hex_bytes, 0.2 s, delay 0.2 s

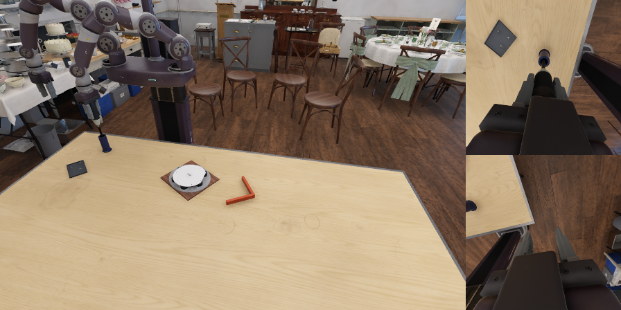R -981 525 1234, 0 100 1, -97 0 25, 48. L -682 563 1086, 0 100 -1, 32 1 95, 38. Base. Camera 782, 1 59 80, 100 -2 0

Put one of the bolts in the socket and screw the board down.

8008008008008008007D87F98047A0800800800B47800800800
